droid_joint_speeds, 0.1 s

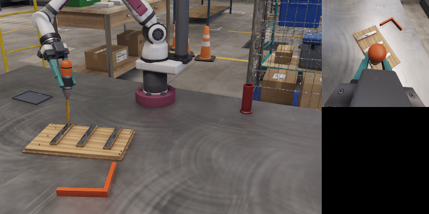R joints 44 31 101 18 80 -162, 362 -150 937, 29 56 -78, 93 -34 11, 34. Camera 1176 582 1318, -82 -39 -41, -42 91 -1

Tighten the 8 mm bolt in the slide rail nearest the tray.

[0.01, -0.03, 0.05, 0.01, -0.02, -0.01, 0.99]
